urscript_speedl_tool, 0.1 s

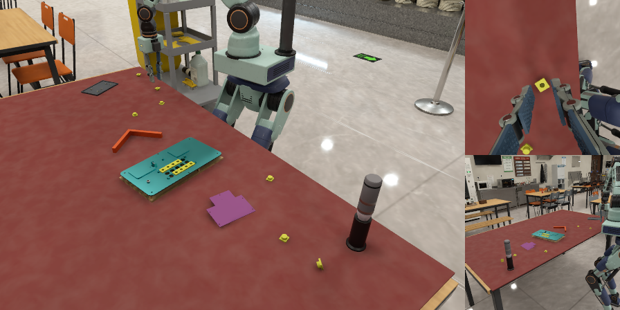R -357 607 1543, 0 100 0, 72 0 70, 29. Base. Camera 671, 0 56 83, 100 1 0

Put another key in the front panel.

speedl(in_tool([-0.015, -0.007, 0.033, -0.01, 0.01, -0.48]), a=5)
rq_move(202)
set_base([0.000, 0.000, 0.00])
